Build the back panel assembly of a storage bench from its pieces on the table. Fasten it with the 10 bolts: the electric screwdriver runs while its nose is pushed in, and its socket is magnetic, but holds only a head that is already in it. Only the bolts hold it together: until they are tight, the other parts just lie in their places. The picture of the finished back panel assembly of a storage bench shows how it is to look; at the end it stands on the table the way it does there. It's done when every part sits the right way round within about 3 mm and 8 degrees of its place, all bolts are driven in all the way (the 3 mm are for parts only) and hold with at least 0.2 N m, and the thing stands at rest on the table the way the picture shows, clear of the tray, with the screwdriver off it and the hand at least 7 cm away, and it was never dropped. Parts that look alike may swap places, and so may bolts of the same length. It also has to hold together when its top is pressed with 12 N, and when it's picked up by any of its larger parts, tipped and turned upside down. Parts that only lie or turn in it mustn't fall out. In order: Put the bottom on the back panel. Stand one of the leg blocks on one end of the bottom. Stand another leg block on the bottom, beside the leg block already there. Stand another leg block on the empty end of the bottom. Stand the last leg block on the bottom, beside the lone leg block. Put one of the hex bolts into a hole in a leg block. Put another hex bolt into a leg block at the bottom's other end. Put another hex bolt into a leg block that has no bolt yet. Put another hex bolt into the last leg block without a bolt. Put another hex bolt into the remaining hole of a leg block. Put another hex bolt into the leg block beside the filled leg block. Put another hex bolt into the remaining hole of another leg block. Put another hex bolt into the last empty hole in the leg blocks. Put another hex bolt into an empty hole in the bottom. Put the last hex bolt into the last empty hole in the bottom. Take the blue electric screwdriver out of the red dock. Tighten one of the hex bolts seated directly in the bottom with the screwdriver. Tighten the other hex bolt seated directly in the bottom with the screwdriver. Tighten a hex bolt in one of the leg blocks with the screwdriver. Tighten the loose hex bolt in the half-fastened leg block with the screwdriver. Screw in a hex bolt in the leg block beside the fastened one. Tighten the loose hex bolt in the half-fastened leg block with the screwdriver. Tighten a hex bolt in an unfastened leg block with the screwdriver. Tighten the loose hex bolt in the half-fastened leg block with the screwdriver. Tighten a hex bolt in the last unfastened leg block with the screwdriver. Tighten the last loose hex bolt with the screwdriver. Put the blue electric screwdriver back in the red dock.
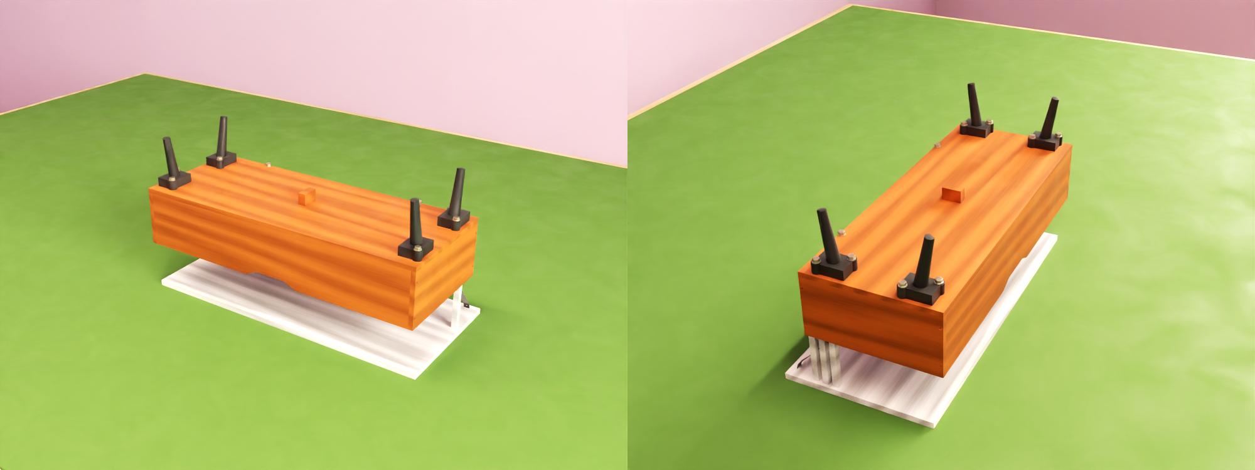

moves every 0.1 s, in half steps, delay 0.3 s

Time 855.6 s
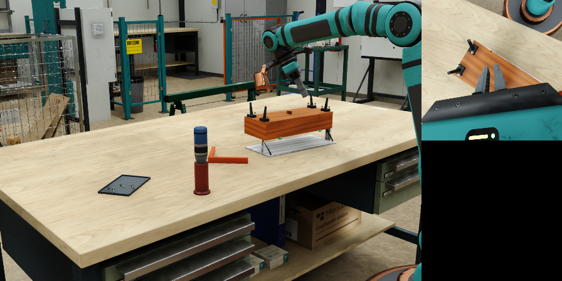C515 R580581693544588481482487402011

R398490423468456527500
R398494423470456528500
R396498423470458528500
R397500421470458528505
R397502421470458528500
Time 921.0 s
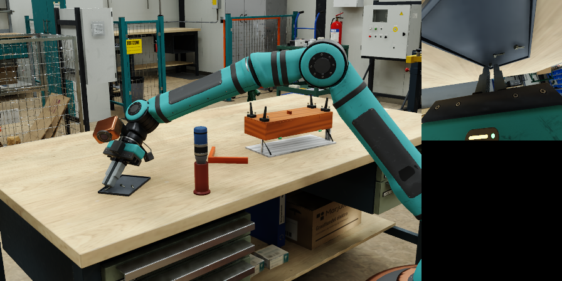C515 R425622582461571442584501445010

R502504500
hold
R502498500
R502496500500500502490
hold
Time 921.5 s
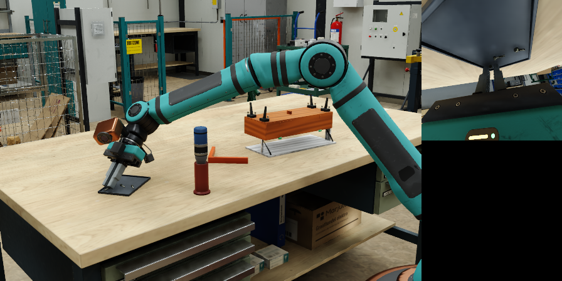C515 R425623582461571442584501445010

hold
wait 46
R502492500
R502484500
R507472504501500498500
R521460517504500491500
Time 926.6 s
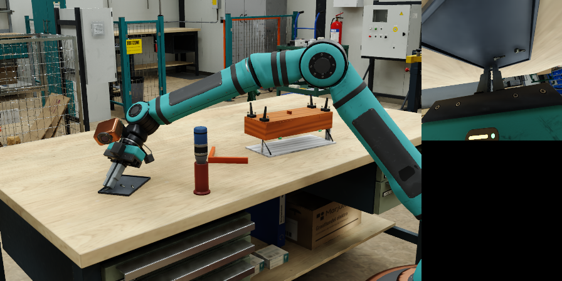C515 R425623582460571442584502445006

R540452535510502481500
R564454558515502469500
R583460576521504460500
R594470587526506454500
R600474592527510454500
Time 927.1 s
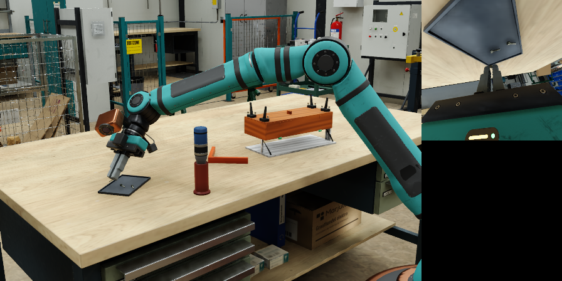C515 R431616587467577446583496444006

R602476594529512453500
R602476594529514453500
R604476593530516455500
R604474593530518457500
R606474593531518459500
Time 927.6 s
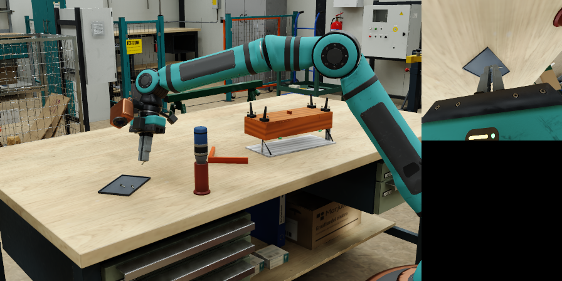C515 R452610607494593464574480436006

R603474589531520459500
R603474589533522461500
R605470587534522463500
R606468585532522465500
R607466582531522467500
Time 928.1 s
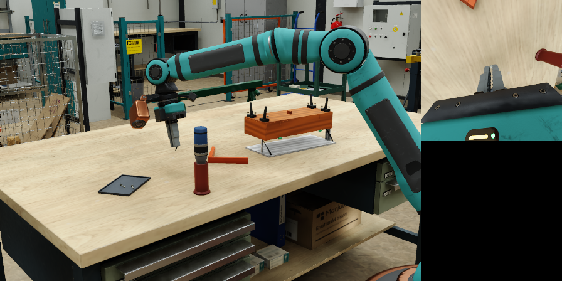C515 R475606628521597485555476420006

R607462582531522469500
R610460577532520471500
R610458575530520472500
R611460571527518475500
R610460567524516480500
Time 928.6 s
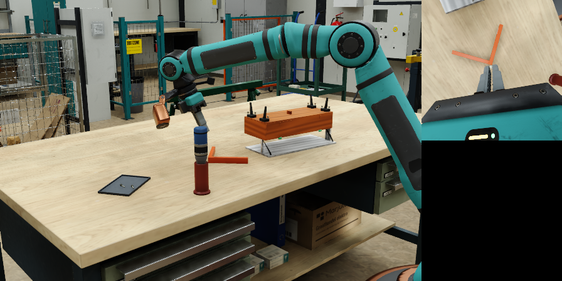C515 R499598647543590502535485407006

R611460563520514482500
R607462555515508488500
R599470547508504492500
R584482537
R566494525
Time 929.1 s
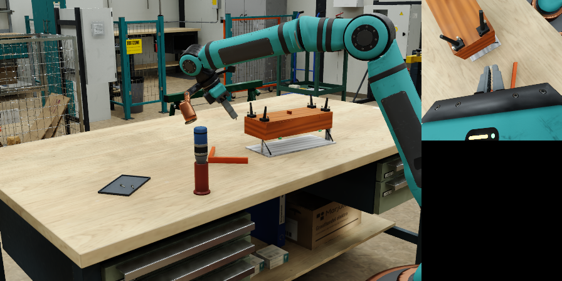C515 R523590662557581510521497402006

R547504513
R530508503
R516510500
R510506499
hold
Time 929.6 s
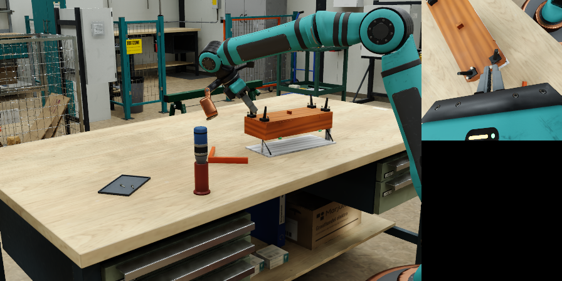C515 R537590667559580511521498402006

R504498499
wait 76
R504498499
R508500500
R510500499
R512500499498500500500
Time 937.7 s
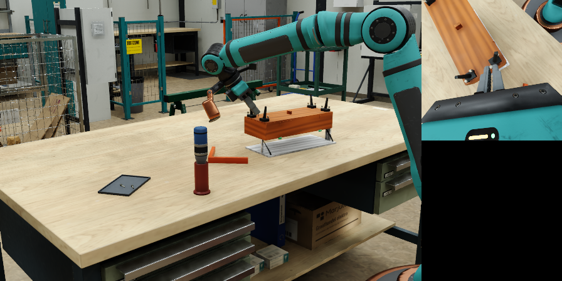C515 R538591667559580511521498402006

R510500498
R508502498
R504502499
R502502501
R502502501
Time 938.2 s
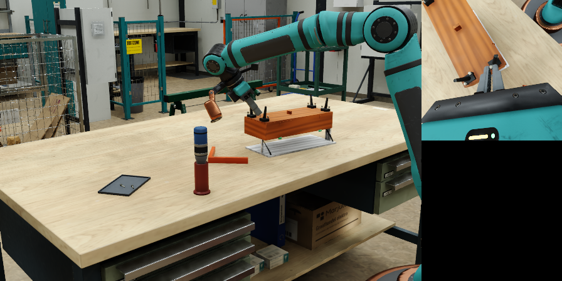C515 R540591667559580511521498402006

hold
hold
R502498500
hold
R501498498
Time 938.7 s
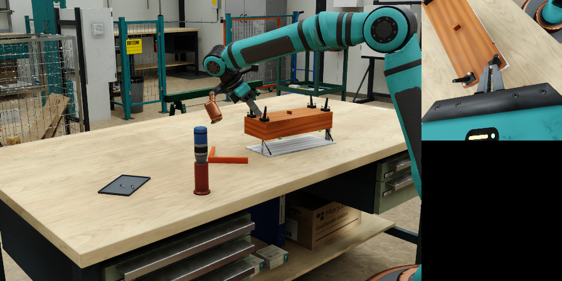C515 R540592667559580511521498402006

R503498497
hold
R504498499
R504498501
hold
R502498500
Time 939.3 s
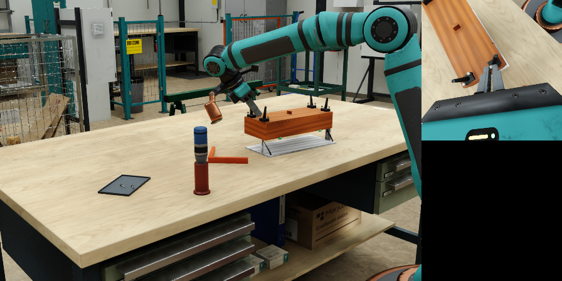C515 R540592667559580511521498402006

hold
R502500500
hold
hold
hold
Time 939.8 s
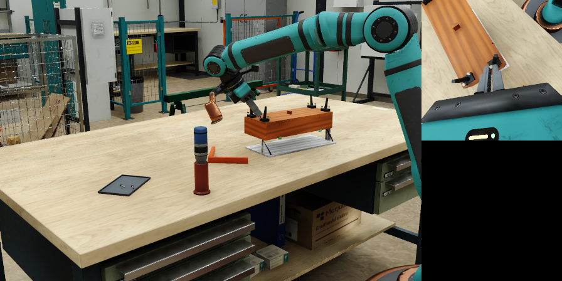C515 R540592667559580511521498402006

hold
hold
hold
hold
hold
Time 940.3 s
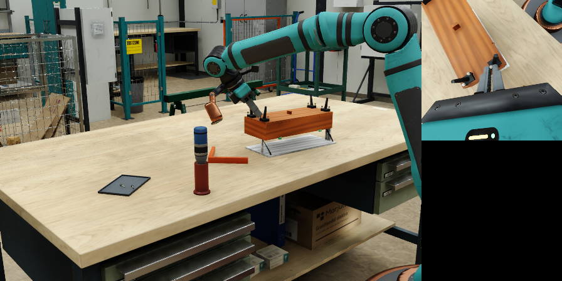C515 R540593667559580511521498402006

hold
hold
R502498500
hold
R502500500
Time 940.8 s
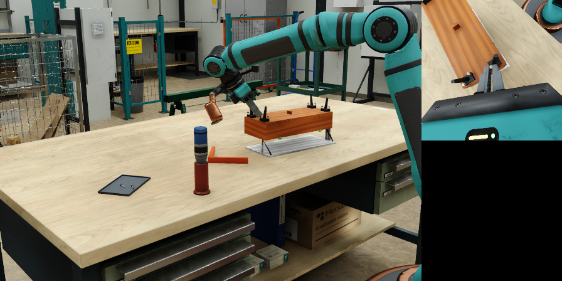C515 R540593667559580511521498402006

R502502500
R502504500
R502504500
R502504500
R502504500
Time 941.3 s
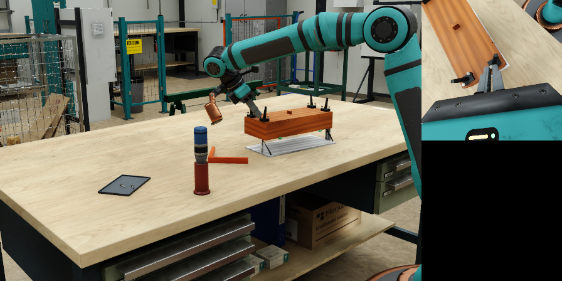C515 R540593667559580511521498402006

R502502500500500500514
R502500500500500500505
hold
hold
R504496499
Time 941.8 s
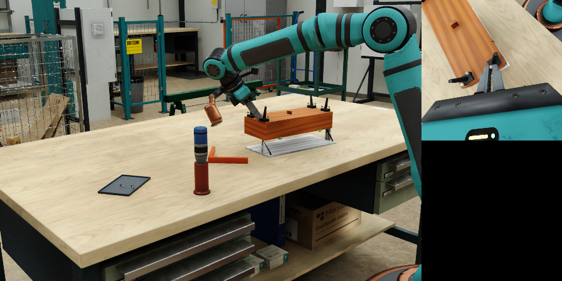C515 R540594667559580511521498402013

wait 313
R502496500
R498488500
R491480498
R480470495496498501500
R466466488490494502500
R442472475479486505500
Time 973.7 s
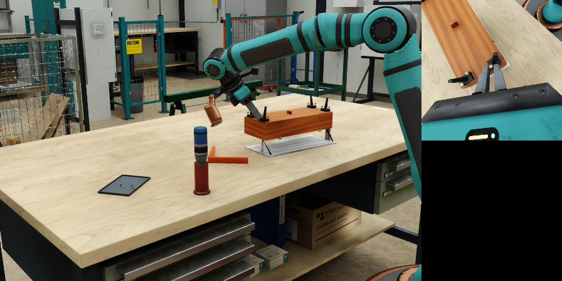C515 R539594667559580511521498402011

R420484461467476508500
R402500447457470511500
R395510438454466514500
R392516431452464514500
R393518426451464517505
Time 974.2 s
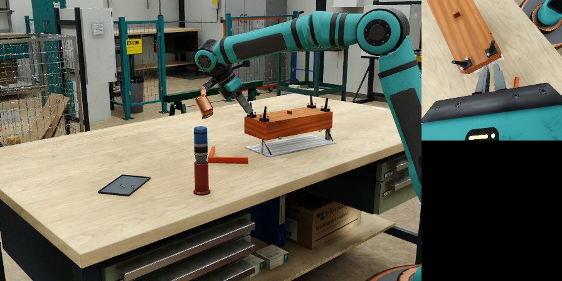C515 R527588662555583505532484406011

R394522424451462519500
R396524423452462521500
R399522420454462520497
R401522418454462520500
R404522415454462522500
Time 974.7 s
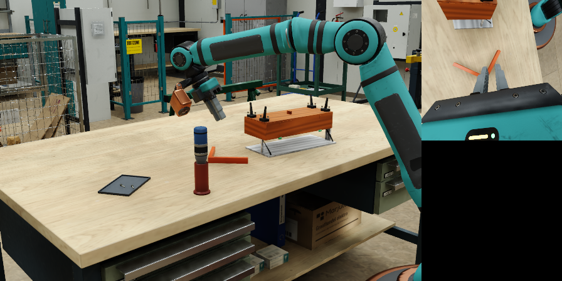C515 R502592646546588488560460431016

R405522411454462524500
R407524410455464526500
R409524410455464526500
R411526409455464528500
R414528406456462530500
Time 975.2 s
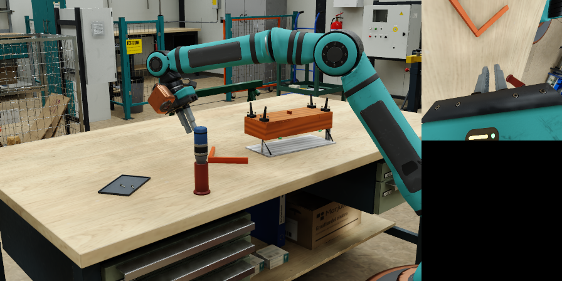C515 R480598627537588469583454469013

R415528402456464532500
R419528401458464531500
R421528400458466531500
R426530405460466531500
R437534415464470528500
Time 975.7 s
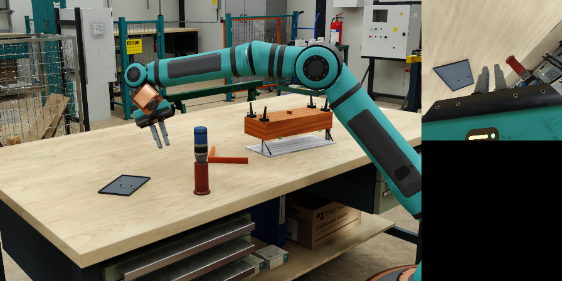C515 R459604606530582451595470509013

R451536428469476524500
R469536450478484518500
R481532468486492512500
R492524485493496506500
R499514494
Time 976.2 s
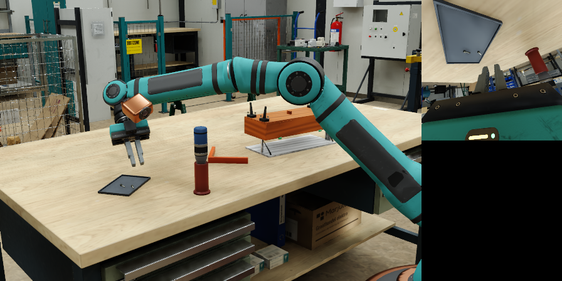C515 R444611587527572436593497536013

R502506500
hold
hold
hold
hold
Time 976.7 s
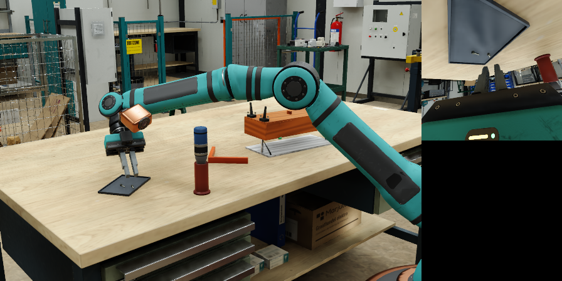C515 R443616584526570434592502539013

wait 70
R502498500
R502504500
R502512500
R502520500502502500500
R502524501
R502520501
R502514500
R502506500
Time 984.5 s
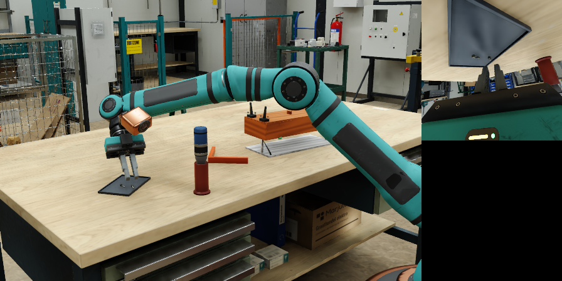C515 R442619585526571434592502538013

R502502500
R502502500
hold
R502500500
hold
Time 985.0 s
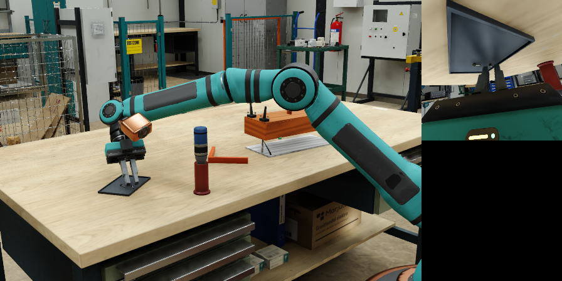C515 R442622585526571434592501538013

R502498500
R502498500500500500487
hold
hold
hold
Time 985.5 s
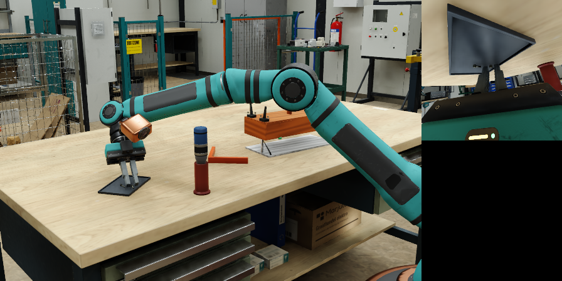C515 R442623585526571434592501538007

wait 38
R504492499
R504484499
R509470502
R521458511
R543448522
R569444536
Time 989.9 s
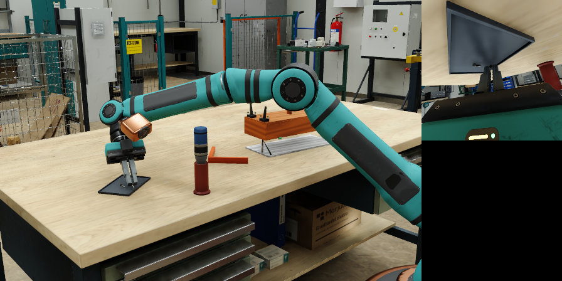C515 R443621585526571434592501538006

R588444546
R598448553
R601454557502498501500
R604460558509498504500
R606464560519498510500
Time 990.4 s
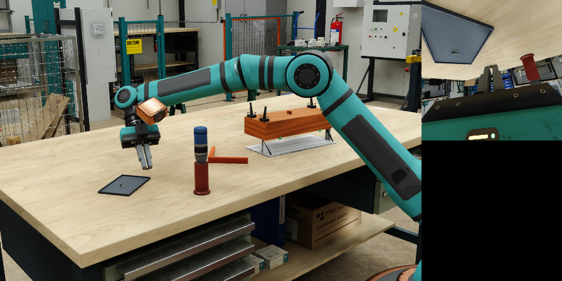C515 R457610593526571434593502538006

R606464560529498517500
R604466560536498522500
R604468560543496524500
R605470562545496524500
R607470564546496526500
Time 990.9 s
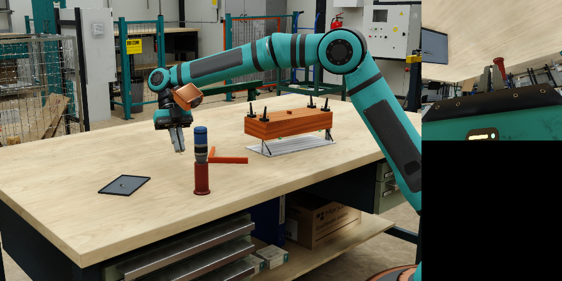C515 R481603606519582446592505539006

R607470564546496526500
R607472566545496524500
R605472564547496523500
R605474566547496523500
R607474566547496523500
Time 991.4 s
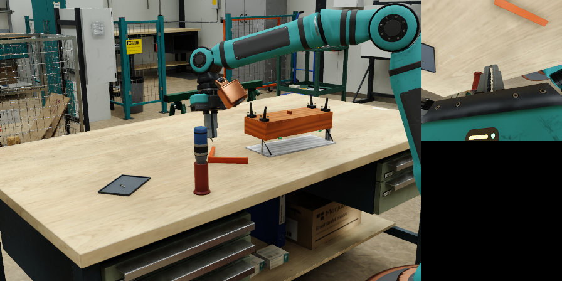C515 R504597621502597477590508544006

R608476568547496521500
R606478568549496521500
R605478572549498521500
R605478572549498523500
R606480574549498523500
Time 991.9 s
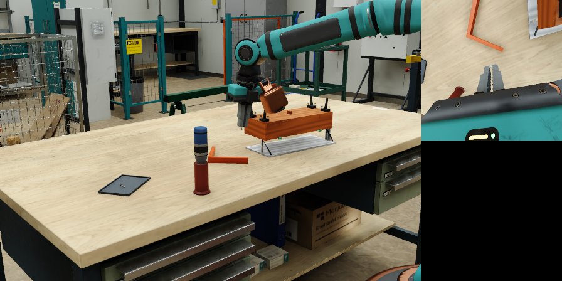C515 R528593636485598512587507549006

R603484573548498519500
R594488571541498516500
R581494566532498511500
R565502560518500506500
R543508549
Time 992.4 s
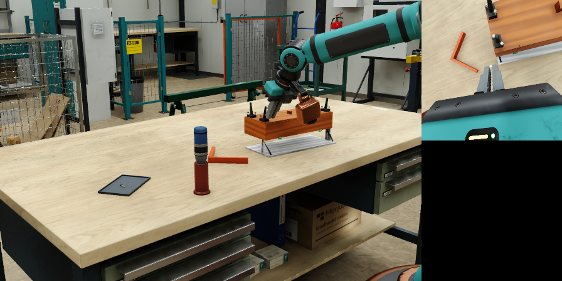C515 R551589652470584545585503553006

R522510538
R506512523
R497508513
R498506507
hold
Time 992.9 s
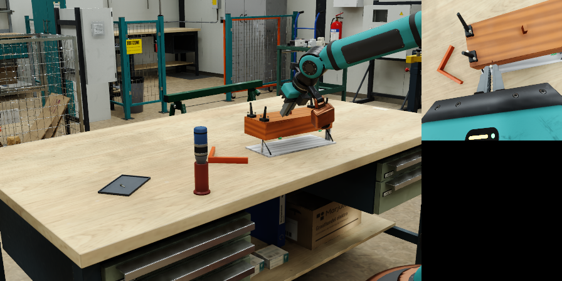C515 R560591663467579551585501553006

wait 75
R500498500
R499498502
R497500505
R496500507
R496500507
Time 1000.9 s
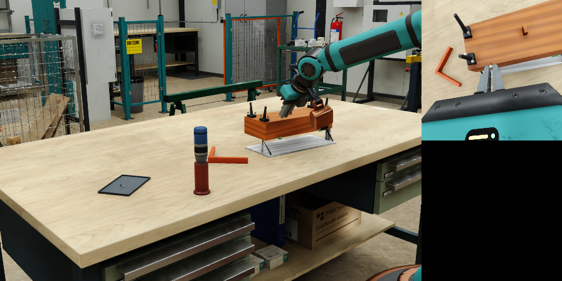C515 R560592664468579552585500553006

R496500507
R497502505
R497502505
R499502502
R500502500
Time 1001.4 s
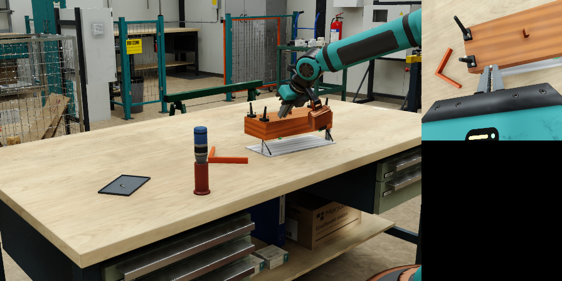C515 R559593666468579552585500553006

hold
R501500498
hold
R502500500
hold
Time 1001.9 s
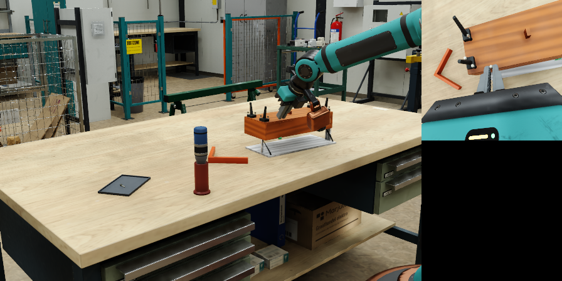C515 R558594666468579552585500553006

hold
R501498498
hold
R503500497
hold
R502500500
hold
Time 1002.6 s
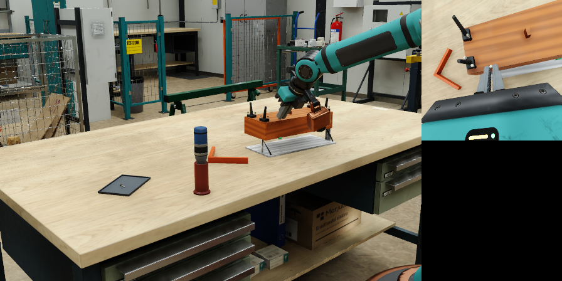C515 R558594666468579552585500553006

hold
hold
hold
hold
hold
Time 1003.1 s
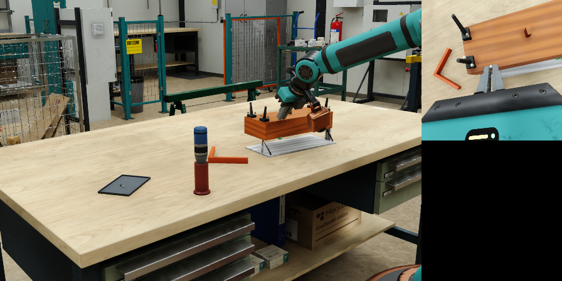C515 R558595666468579551585501553006

hold
hold
hold
hold
hold
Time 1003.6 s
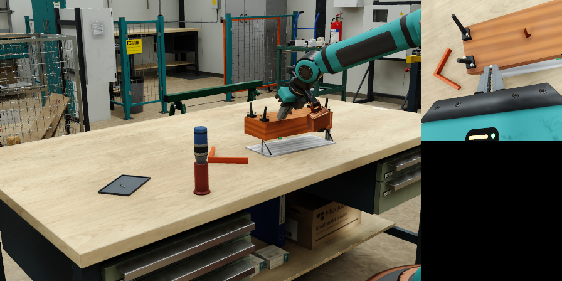C515 R558595666468579551585501553006

hold
hold
hold
R500500500
hold
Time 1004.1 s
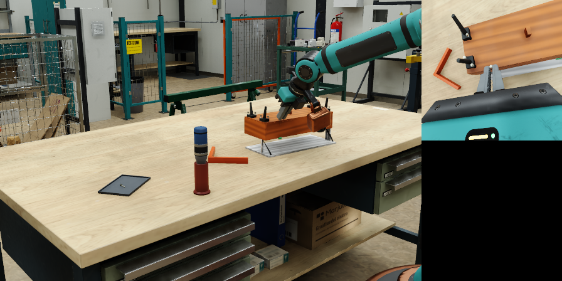C515 R558595666468579551585501553006

R502502500
R502504500
R502504500
R501504498
R501504498
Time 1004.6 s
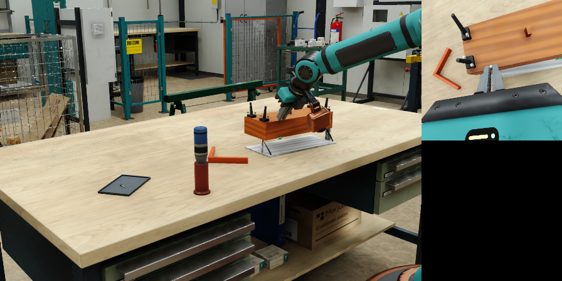C515 R558595666468579552585500553006

hold
R502502500
hold
hold
hold
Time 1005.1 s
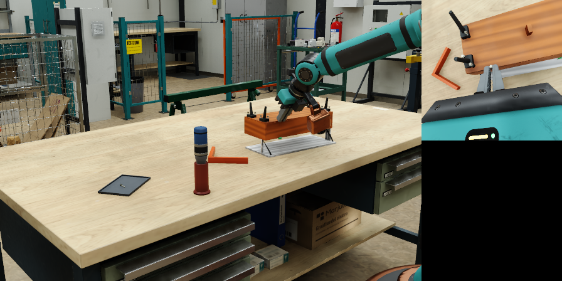C515 R558597666468579552585500553006

hold
R500500502
R500500500
hold
R500500498
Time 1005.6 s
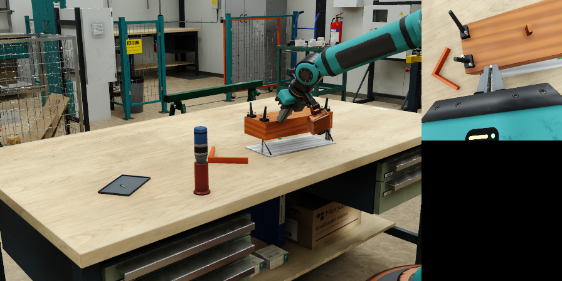C515 R558597666467579552585501553006

hold
R501500498
R502500500500500500514
R502500500500500500505
hold
